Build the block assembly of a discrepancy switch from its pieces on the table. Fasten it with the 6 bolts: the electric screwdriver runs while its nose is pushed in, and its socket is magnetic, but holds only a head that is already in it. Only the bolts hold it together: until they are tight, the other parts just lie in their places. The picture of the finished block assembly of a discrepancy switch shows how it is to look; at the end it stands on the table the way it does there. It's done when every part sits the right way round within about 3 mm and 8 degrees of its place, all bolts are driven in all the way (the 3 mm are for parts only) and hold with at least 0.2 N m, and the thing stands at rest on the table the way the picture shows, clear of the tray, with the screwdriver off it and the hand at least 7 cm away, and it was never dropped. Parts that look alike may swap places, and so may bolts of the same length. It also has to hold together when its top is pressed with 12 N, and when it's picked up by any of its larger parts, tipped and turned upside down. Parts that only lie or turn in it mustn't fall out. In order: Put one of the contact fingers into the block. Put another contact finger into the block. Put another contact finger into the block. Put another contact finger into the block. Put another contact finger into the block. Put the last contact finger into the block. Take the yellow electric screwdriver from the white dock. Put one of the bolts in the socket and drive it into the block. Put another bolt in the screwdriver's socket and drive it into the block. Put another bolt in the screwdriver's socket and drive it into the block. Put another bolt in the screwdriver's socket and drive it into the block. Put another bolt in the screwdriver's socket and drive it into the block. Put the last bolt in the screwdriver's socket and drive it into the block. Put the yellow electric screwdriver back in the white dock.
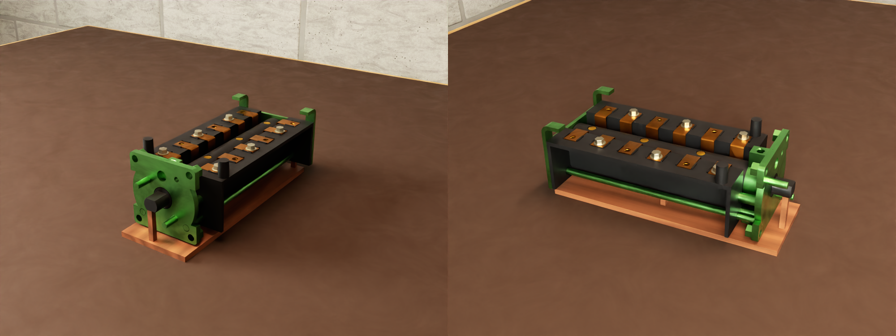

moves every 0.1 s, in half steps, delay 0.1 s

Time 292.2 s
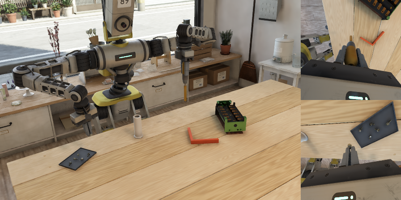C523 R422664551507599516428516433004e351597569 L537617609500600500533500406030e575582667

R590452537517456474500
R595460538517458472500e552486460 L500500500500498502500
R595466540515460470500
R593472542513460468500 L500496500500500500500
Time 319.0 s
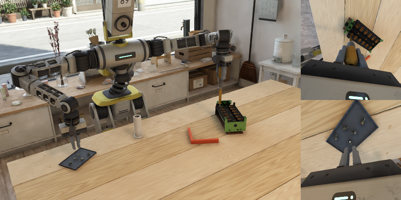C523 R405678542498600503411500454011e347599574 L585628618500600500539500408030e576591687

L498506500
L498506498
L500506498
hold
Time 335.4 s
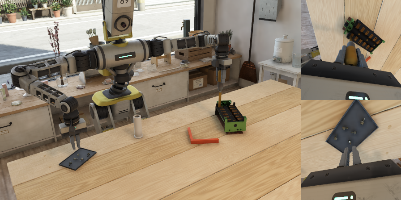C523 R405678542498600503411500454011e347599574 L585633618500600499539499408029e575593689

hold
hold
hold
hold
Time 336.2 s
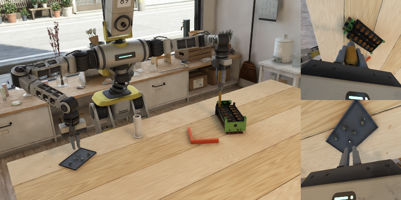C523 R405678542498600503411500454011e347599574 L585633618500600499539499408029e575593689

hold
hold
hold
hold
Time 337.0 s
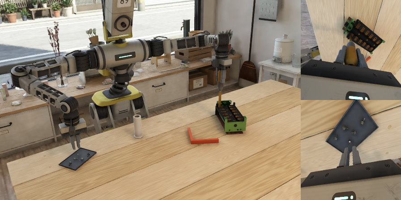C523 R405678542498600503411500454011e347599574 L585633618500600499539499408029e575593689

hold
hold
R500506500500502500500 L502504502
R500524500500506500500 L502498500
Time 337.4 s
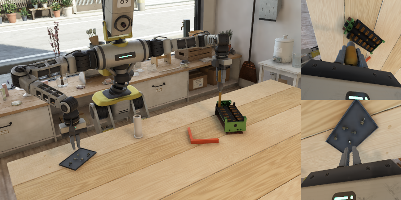C523 R405678542498600503411500454011e347599574 L585633618500600499539499408029e575593689

R500536500500508500500 L502492498
R500532500 L500486498
R498522500 L498478500
R498518500 L498472502
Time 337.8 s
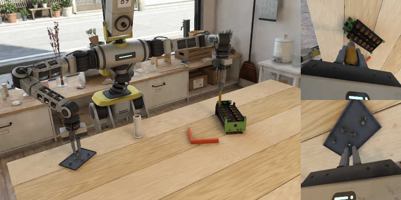C523 R405684542498600503409500457011e348600572 L585632618499600500539500408029e575593688

R498514500 L498476502
hold
hold
R500502500500500500489
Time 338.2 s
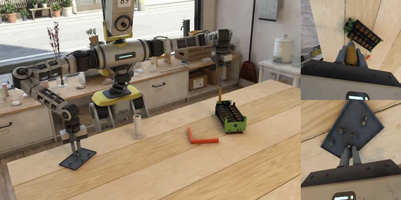C523 R405686542499600503410500457011e348601572 L585628618500600500539500408029e576592687

hold
hold
hold
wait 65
R500498500 L500494500
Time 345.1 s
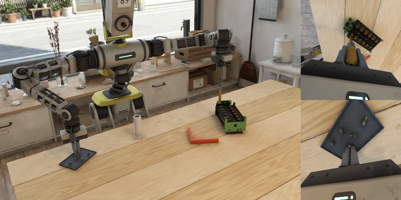C523 R405686542499600503410500457004e348601572 L585628618500600500539500408029e576592687

R500478498 L498476498
R504456498502498498500 L492456497
R510434503506490495500 L471442495
R521422510509482493500 L449442489
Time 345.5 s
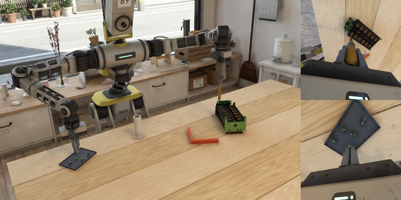C523 R405682542499600503410501457004e347600573 L584623618500600500539500408029e576591686

R538422518513472489500 L428458484
R557426526516464484500 L415476481
R572434531518460482500 L409492478
R580442534518458480500 L405502478e501484468
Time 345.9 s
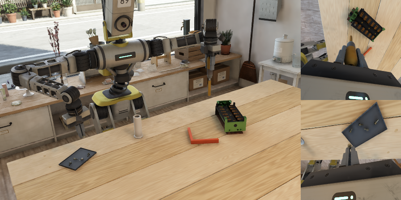C523 R415663546507599515423515438004e347598573 L567614614501600500539499408029e576588681

R590452537516458476500 L403506478
R597460540515460474500 L407506478
R595466542515462474500e552490456 L417504481e496480458
R591470541513462472500 L430500485e492472467
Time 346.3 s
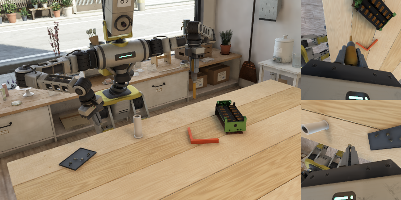C523 R435653555517594530450534421004e356596564 L547615610501600500539500408029e576585673

R589476543511462471500 L451494493
R591482545511464469500 L469492495
R595488544509466467500 L486494498
R595492544509466467500
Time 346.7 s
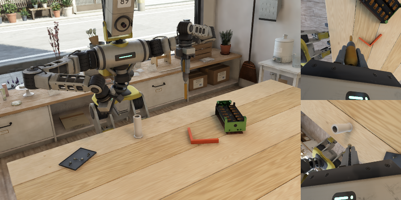C523 R452649563525587542479547415004e368596555 L538614608500600500539500408029e575580667

R595494544506468465500
R595494544506468463500 L500500500
R593494542506470463500e568524481
R593498542504472463500
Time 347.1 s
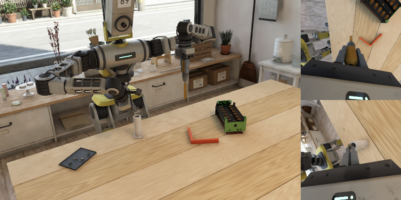C523 R476647574535575556518553417004e383601549 L537614608500600500539500408029e575580666

R595504540502474462500
R597506540502474462500
R595506542502476460500
R593508544502478460500
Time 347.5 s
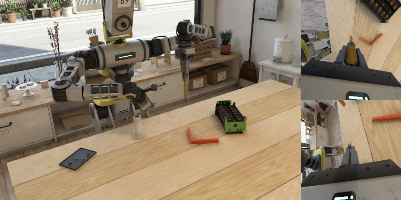C523 R497647583542563565549545425004e399609546 L537614608500600500539500408029e575580666

R591512547502478460500
R592516551501480458500
R590522551500482458500
R584528547498484458500
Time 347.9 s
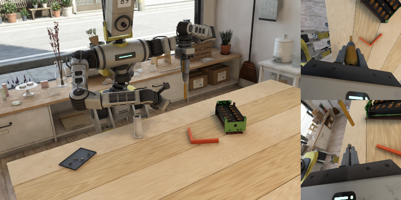C523 R514649592547550573570530435004e416621550 L537614608500600500539500408029e575580666

R573534542498486460500
R561538540498490464500
R546532535499494474500
R531524531499496486500
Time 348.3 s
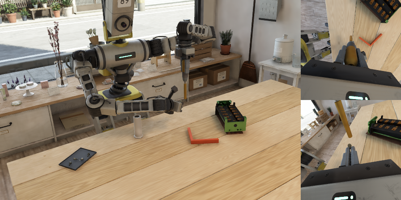C523 R532657603552535578582504444004e430633560 L537614608500600500539500408029e575580666

R523510528499498494500
R519504524500500498500
R509500513e508494501
R502498504
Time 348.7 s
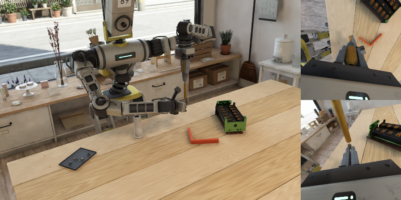C523 R537659608552532579583500445004e436636565 L537614608500600500539500408029e575580666

hold
hold
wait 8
R502496498495500492500
R504492496488500483500
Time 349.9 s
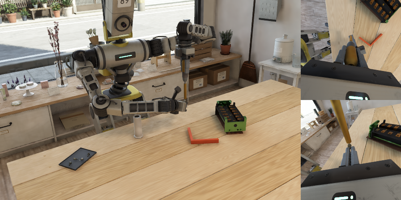C523 R537658609552533579583500445004e436636564 L537614608500600500539500408029e575580666

R502488498486500479500
R500488500488500483500
R500490500493500489500
R502490498
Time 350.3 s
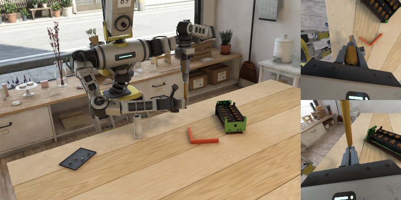C523 R537656608556533576582485445004e434636563 L537614608500600500539500408029e575580666

L500498500500514500500
R504492498 L500500500502536500500
R506494497 L500502502502566500500
L500502504500594500500
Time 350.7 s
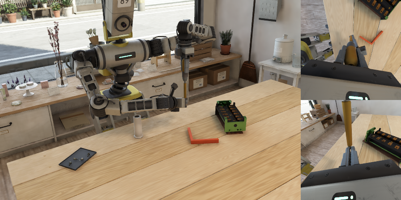C523 R538655608557533575582482446004e434635563 L537614608500600500528500404029e575580666

R502494498 L501502506500608500500e502510502
L501502506502610500500
R500498498502500502500 L500502504502596500500
R500498498502500504500 L500502502502576500500e498494502
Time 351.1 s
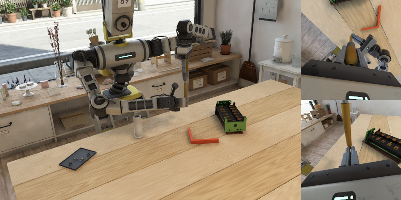C523 R538655608557533575582482446004e435635563 L537614609500600499454499411029e575582666

R496498500507502509500
R494498501512502515500 L498500502502498502500
R494500501512500517500 L498500502502486500500
R496498502510500515500 L500500502504490500500
